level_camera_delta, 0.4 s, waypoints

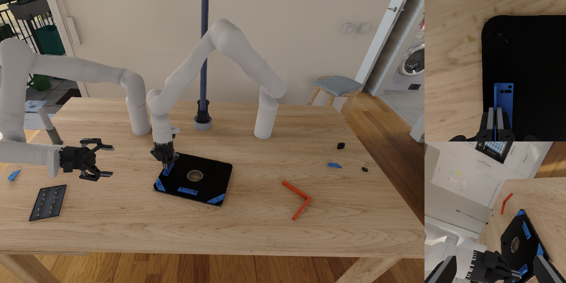R -330 579 569, 98 17 6, -13 90 -43, 85. L -173 734 715, 0 100 0, 97 0 -26, 1. Camera 783, 2 64 77, 100 -4 0

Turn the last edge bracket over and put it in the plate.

R500500500500500500500 L500503499500500500499
